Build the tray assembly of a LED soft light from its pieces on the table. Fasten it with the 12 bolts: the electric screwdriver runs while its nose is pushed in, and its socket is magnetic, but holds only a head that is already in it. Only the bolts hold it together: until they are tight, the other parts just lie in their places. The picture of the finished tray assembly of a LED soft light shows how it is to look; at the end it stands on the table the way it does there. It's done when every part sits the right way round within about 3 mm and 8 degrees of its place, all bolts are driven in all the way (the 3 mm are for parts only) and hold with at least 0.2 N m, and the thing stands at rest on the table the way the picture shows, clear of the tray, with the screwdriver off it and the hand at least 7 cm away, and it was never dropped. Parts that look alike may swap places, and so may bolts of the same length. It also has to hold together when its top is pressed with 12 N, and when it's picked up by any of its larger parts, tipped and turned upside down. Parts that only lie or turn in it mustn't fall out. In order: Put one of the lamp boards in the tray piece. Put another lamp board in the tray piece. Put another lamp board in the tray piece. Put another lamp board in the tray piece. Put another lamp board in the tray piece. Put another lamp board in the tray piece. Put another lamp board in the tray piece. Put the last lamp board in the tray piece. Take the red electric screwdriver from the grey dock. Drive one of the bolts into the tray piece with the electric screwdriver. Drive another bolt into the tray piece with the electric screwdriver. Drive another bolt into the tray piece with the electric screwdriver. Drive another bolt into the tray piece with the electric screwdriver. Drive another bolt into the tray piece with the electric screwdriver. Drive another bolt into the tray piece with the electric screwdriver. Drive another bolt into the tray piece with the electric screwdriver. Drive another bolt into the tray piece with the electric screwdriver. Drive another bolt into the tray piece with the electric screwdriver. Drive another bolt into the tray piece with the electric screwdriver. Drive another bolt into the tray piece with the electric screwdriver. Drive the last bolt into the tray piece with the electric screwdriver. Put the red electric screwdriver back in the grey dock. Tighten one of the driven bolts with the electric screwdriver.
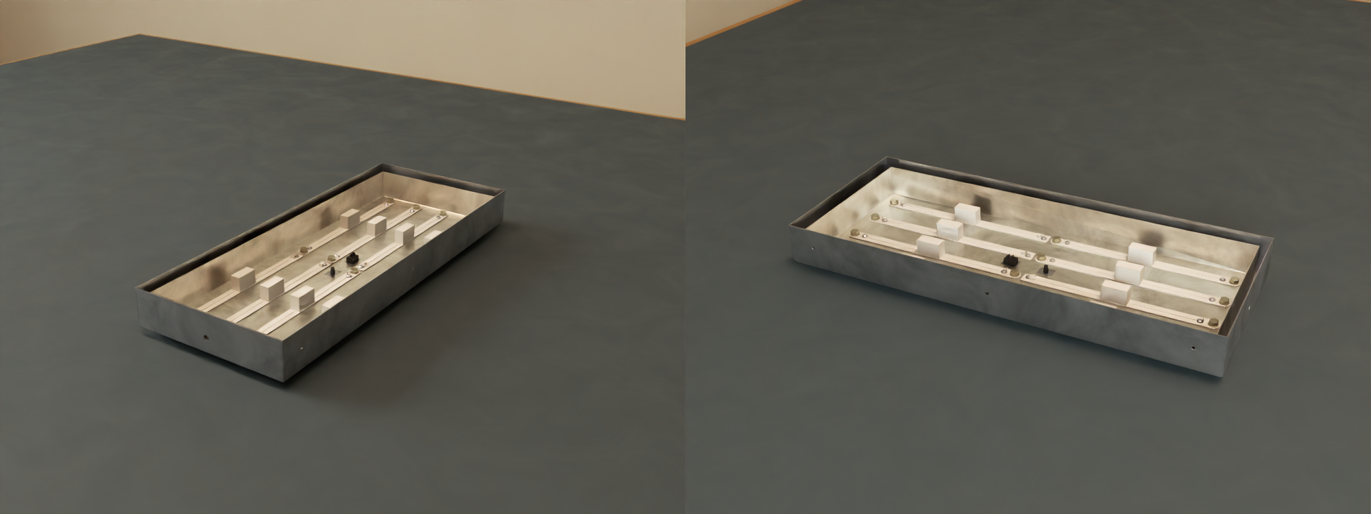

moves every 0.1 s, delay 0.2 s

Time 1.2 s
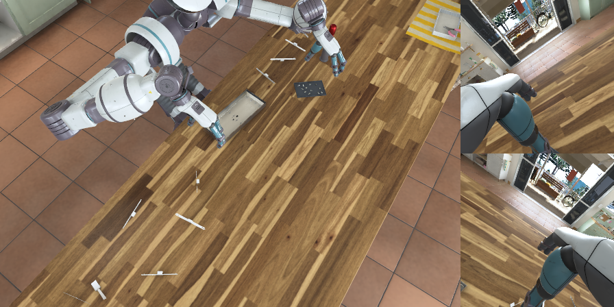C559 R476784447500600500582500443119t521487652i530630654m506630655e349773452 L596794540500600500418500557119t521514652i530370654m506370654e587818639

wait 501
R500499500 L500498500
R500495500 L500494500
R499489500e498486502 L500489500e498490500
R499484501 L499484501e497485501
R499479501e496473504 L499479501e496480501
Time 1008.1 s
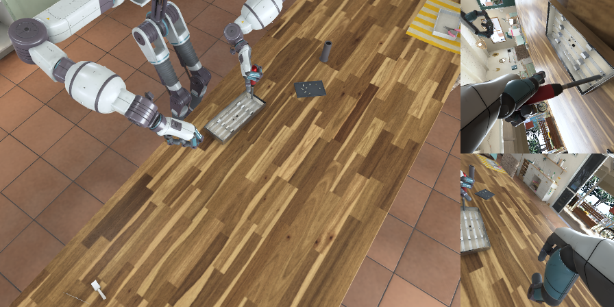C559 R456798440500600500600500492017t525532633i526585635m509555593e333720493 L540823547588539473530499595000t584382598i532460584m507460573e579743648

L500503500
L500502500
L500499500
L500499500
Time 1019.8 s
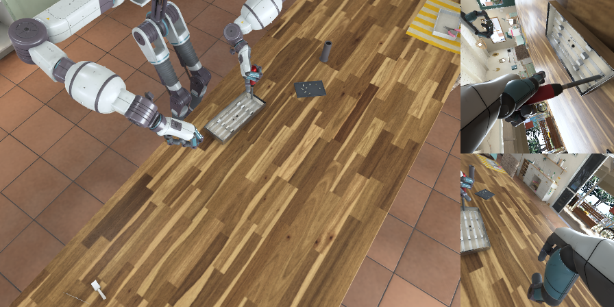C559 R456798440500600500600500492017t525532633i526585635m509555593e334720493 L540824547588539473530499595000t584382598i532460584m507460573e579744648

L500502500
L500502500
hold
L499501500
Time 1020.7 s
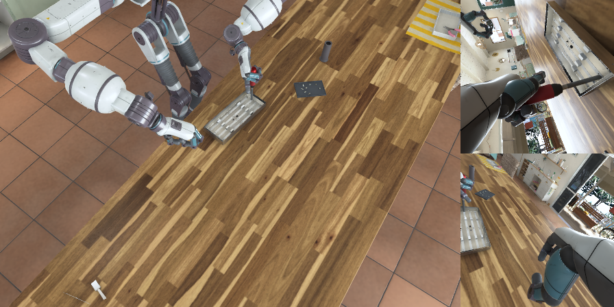C559 R456798440500600500600500492017t525532633i526585635m509555593e334720493 L540825547588539473530499595000t584382598i532460584m507460573e579745648

L500499500
hold
hold
hold
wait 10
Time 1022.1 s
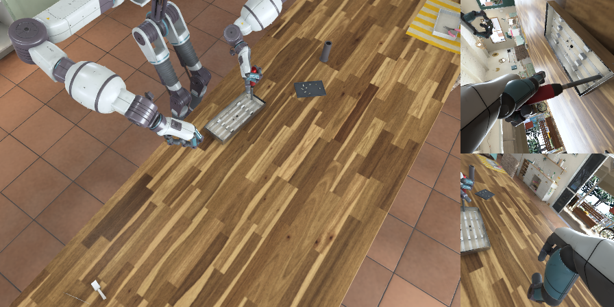C559 R456798440500600500600500492017t525532633i526585635m509555593e333720493 L540825547588539473530499595000t584382598i532460584m507460573e579745648

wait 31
L500500500
L500501500
L501502500
L501503500500500500500
L501504501
L501505501
hold
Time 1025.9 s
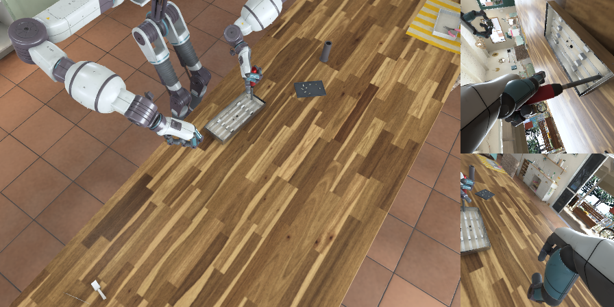C559 R456797441500600500600500492017t525532633i526585635m509555593e334720493 L540825547588539473530499595000t584382598i532460584m507460573e579745648

L501504501
hold
hold
hold
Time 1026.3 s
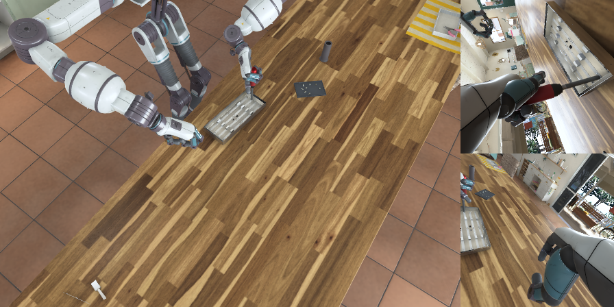C559 R456798441500600500600500492017t525532633i526585635m509555593e334720493 L540826547587540473530499595000t584382598i532460584m507460573e579746649

L501503500
hold
L501504500
hold
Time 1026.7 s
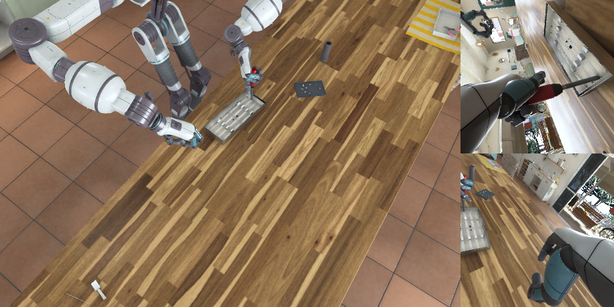C559 R456798441500600500600500492017t525532633i526585635m509555593e334720493 L540826547587540473530500595000t584382598i532460584m507460573e579746649

hold
hold
hold
hold
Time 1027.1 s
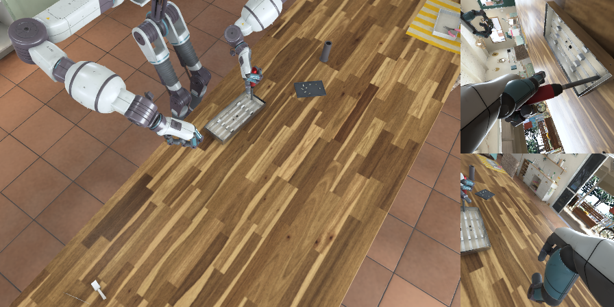C559 R456798441500600500600500492017t525532633i526585635m509555593e334720493 L540826547587540473530499595000t584382598i532460584m507460573e579746649

hold
L501503501
hold
hold
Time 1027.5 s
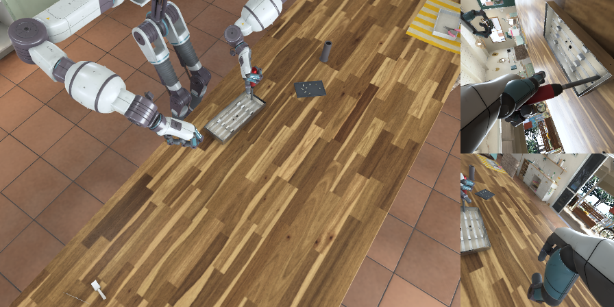C559 R456797441500600500600500492017t525532633i526585635m509555593e334720493 L540826547587540473530499595000t584382598i532460584m507460573e579746649

L500504500
hold
hold
L501503501
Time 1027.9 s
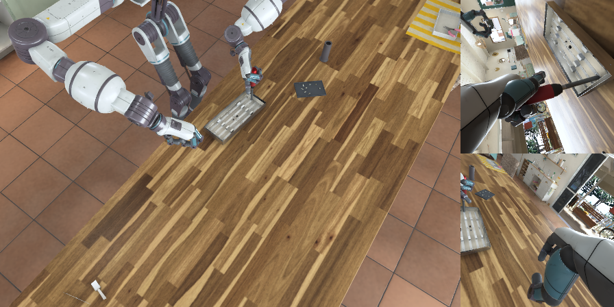C559 R456797441500600500600500492017t525532633i526585635m509555593e334720493 L540827547587540473530500595000t584382598i532460584m507460573e579746649

hold
L501503500
hold
hold
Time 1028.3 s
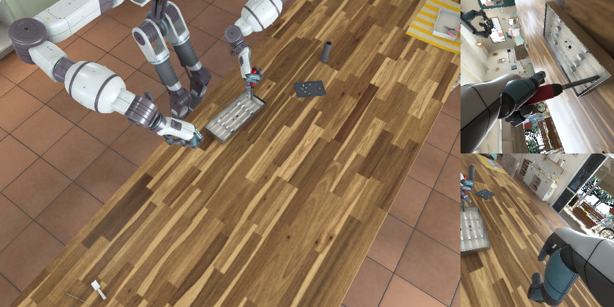C559 R456797441500600500600500492017t525532633i526585635m509555593e334720493 L540827547587540473530500595000t584382598i532460584m507460573e579746649

hold
hold
hold
hold
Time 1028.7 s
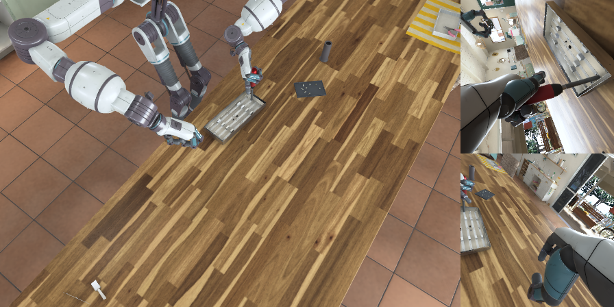C559 R456797441500600500600500492017t525532633i526585635m509555593e334720493 L540827547587540473530499595000t584382598i532460584m507460573e579746649

hold
hold
hold
L501504500
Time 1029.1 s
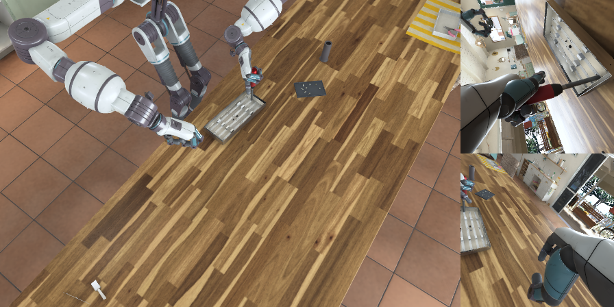C559 R456797441500600500600500492017t525532633i526585635m509555593e334720493 L540827547588540473529500596000t584382598i532460584m507460573e579746649

hold
hold
hold
hold
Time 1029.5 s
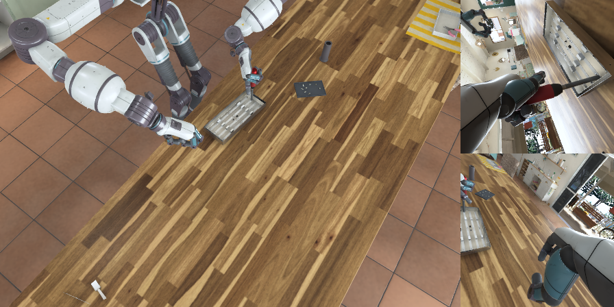C559 R456797441500600500600500492017t525532633i526585635m509555593e333720493 L540827547587540473530500595000t584382598i532460584m507460573e579746649

hold
hold
hold
L501501496503500500500
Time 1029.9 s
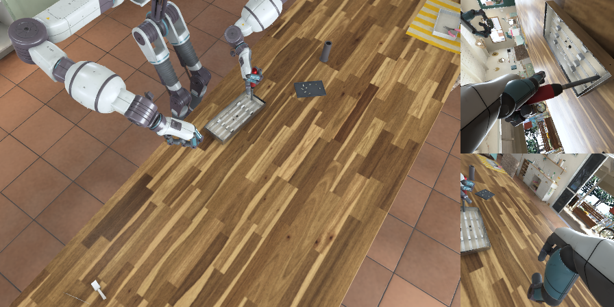C559 R456797441500600500600500492017t525532633i526585635m509555593e334720493 L540827547587540473530500595000t584382598i532460584m507460573e579746649

L503499491507500502500
L507502483513500504500e499479483
L510507476517500506500
L511510474518500508500e495472476
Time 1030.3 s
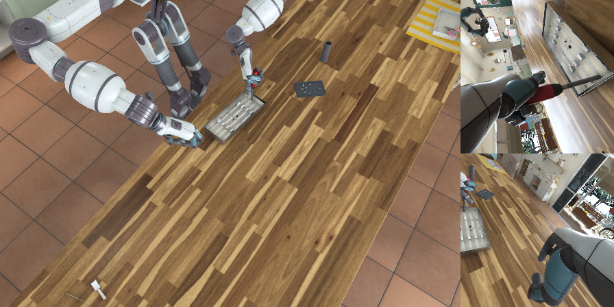C559 R456797441500600500600500492017t525532633i526585635m509555593e333720493 L541827545586544476530494595000t584382598i532460584m507460573e579744648

L512512475518500509500
L511512477518500509500
L508512481516500508500
L506503486509500505500
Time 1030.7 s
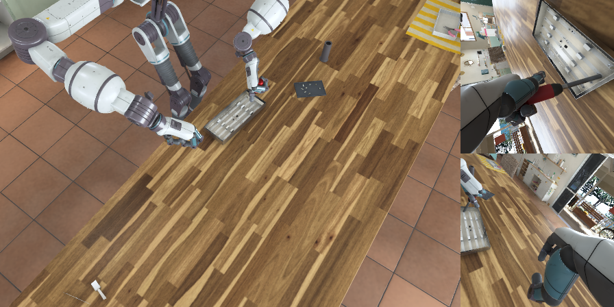C559 R456797440500600500600500492017t525532633i526585635m509555593e333719493 L546832535581558489532473591000t584382598i532460584m507460573e577733638

L503495492
L502487495e500488499
L502485496
L502488495
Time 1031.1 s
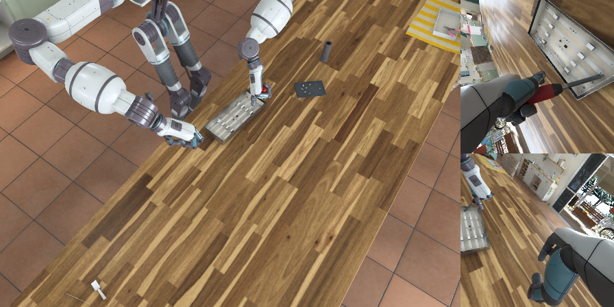C559 R457798440500600500600500492017t525532633i526585635m509555593e334720493 L548833530578563496533464587000t584382598i532460584m507460573e575728631

L502492496
hold
L501498499
hold
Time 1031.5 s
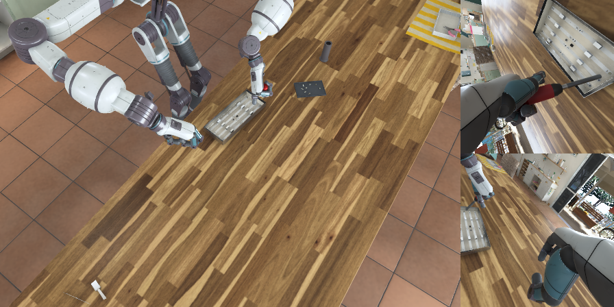C559 R456797440500600500600500492017t525532633i526585635m509555593e333720493 L549828528578563496533465588000t584382598i532460584m507460573e574725631

hold
hold
L499500500
hold
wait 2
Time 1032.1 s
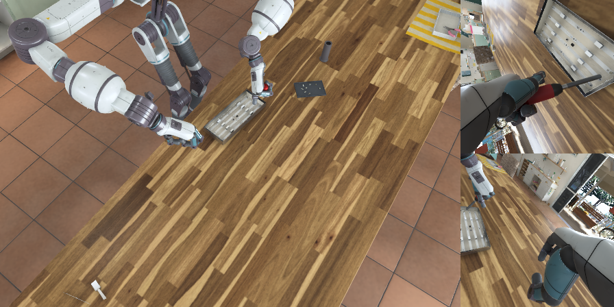C559 R456797440500600500600500492017t525532633i526585635m509555593e333720493 L549828528578563496533465588000t584382598i532460584m507460573e574724631

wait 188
L499494501
L501487501501501501500
L513481500502503504500
L527482499505505506500e505472517
L535490495508508509500
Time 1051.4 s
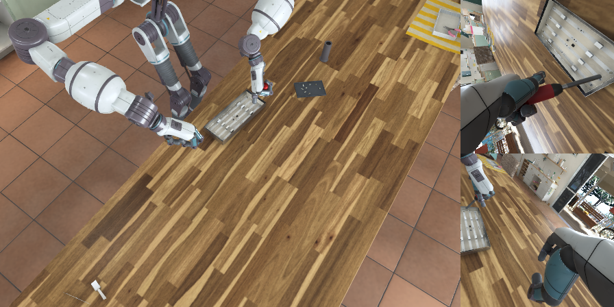C559 R457798440500600500600500492017t525532633i526585635m509555593e334720493 L549826528577563495534465587000t584382598i532460584m507460573e575723631

L535501490511512511500
L533507487512514512500
L525508485512515511500
L517510485511516509500e490488480
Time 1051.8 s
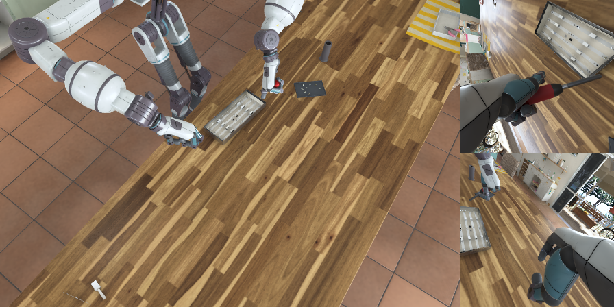C559 R456797441500600500600500492017t525532633i526585635m509555593e334720493 L561823527570571494547460578000t584382598i532460584m507460573e576712636

L512511486510516508500e495509485
L509511488511519506500e503536496
L506513491512523505500e505553500
L503515495511527503500
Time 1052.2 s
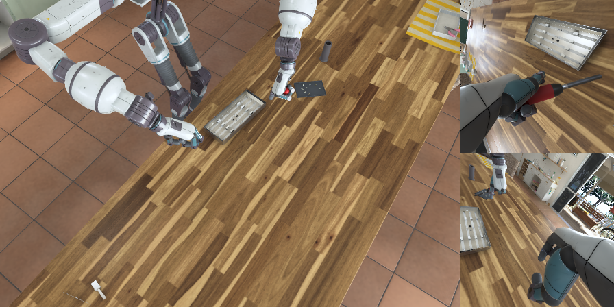C559 R456798440500600500600500492017t525532633i526585635m509555593e334720493 L569827520559580491568456558000t584382598i532460584m507460573e573708630

L500511499509531499500
L495508506507533495500
L493506515504533493500
L495504523501533492500e507496516
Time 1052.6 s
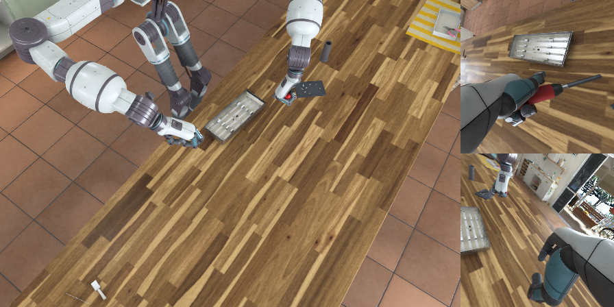C559 R457797440500600500600500492017t525532633i526585635m509555593e334720493 L570833517551584482585452522000t584382598i532460584m507460573e574725629

L499504531498533492500
L502505536495532492500
L507508542493531493500e516499550
L512512542493527494500
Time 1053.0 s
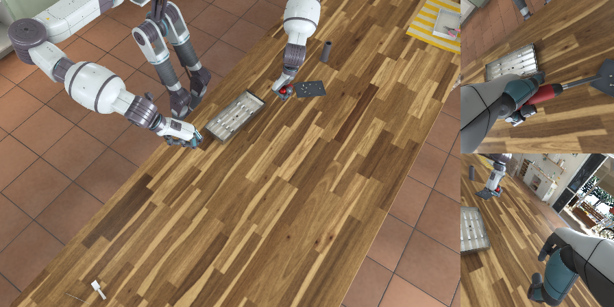C559 R456798440501600500600499492017t525532633i526585635m509555593e333720493 L568835525547578459579442480000t584382598i532460584m507460573e576726636

L519518536494521496500
L519524526496514498500e505516531
L515526515499507499500
L508521506
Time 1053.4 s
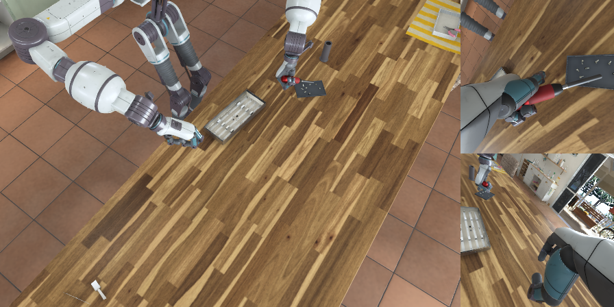C559 R456797441501600500600499492017t525532633i526585635m509555593e334720493 L572840540533569435561433459000t584382598i532460584m507460573e582728657

L502516501501500500500
L500507499
L499502500
hold
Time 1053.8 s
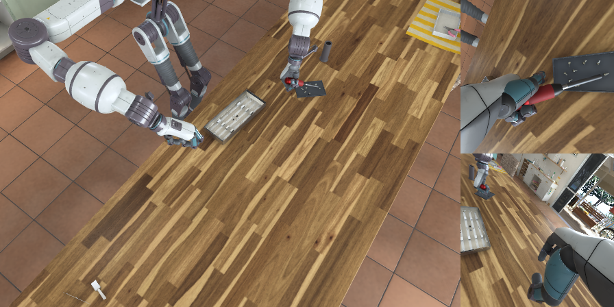C559 R457798440500600500600500492017t525532633i526585635m509555593e334720493 L577849544529568432558432456000t584382598i532460584m507460573e582734660

hold
hold
hold
hold
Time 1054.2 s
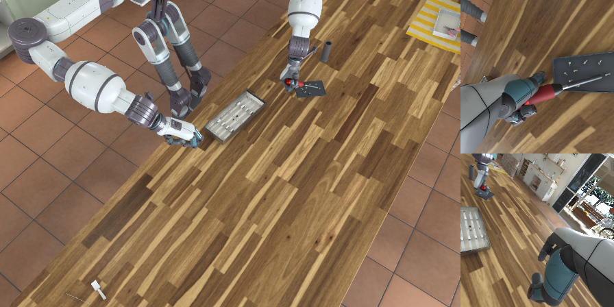C559 R456797441500600500600500492017t525532633i526585635m509555593e333720493 L576850544529568432558432456000t584382598i532460584m507460573e582735660

L500499501500501499500
hold
hold
hold
hold
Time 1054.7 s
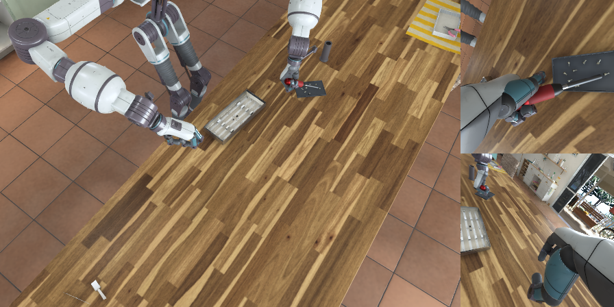C559 R456797441500600500600500492017t525532633i526585635m509555593e334720493 L576850544529567432557431456000t584382598i532460584m507460573e582735660

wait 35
L501500500
L502501501
L502503502
L503504502
L504504502
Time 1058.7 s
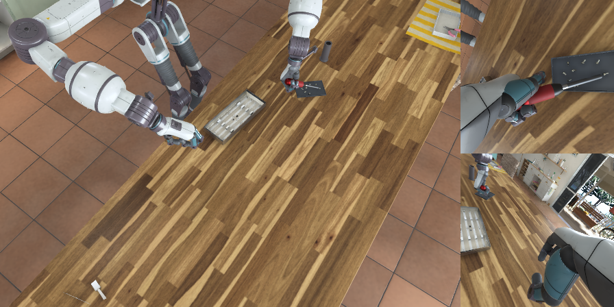C559 R456798440500600500600500492017t525532633i526585635m509555593e334720493 L577850544529567432557431456000t584382598i532460584m507460573e582735660

L503503502
L503502502
L503501502
L504500501e500498499
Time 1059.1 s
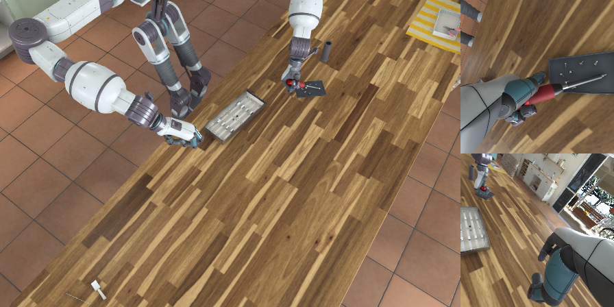C559 R457798440500600500600500492017t525532633i526585635m509555593e334720493 L578852545529567432557431456000t584382598i532460584m507460573e582736661

L504501502
L504501501
L503501502
L503500501
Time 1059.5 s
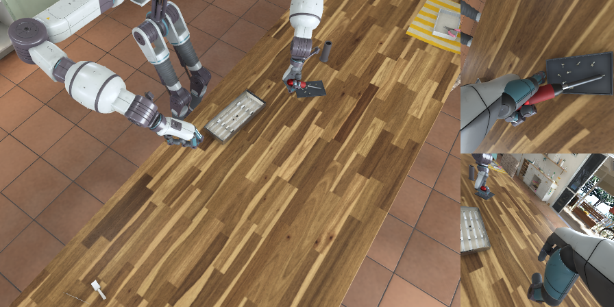C559 R456797440500600500600500492017t525532633i526585635m509555593e333720493 L580853545529567432557431456000t584382598i532460584m507460573e582736661

L504500502
L504499502
L504499502
L503499501
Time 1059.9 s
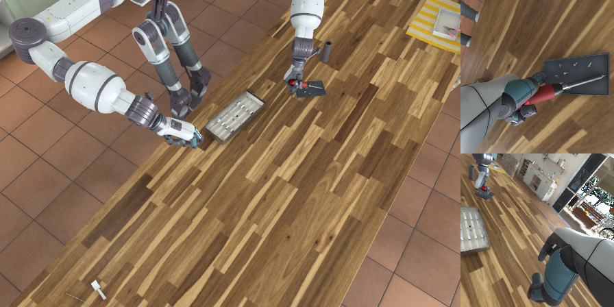C559 R456798440500600500600500492017t525532633i526585635m509555593e334720493 L582853546529567432557431456000t584382598i532460584m507460573e582737662

L502500501
L502499501
L502499501
L502499501
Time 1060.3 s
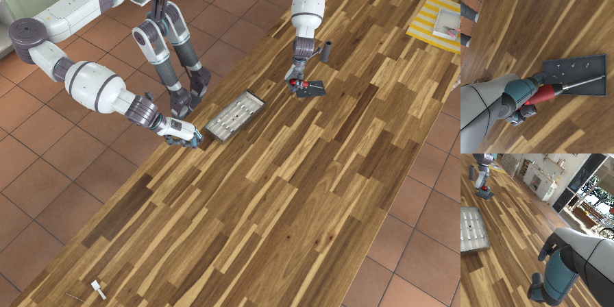C559 R456798440500600500600500492017t525532633i526585635m509555593e334720493 L583853546529567432557431456000t584382598i532460584m507460573e582737663

L502499502
hold
L501498501
L501498501
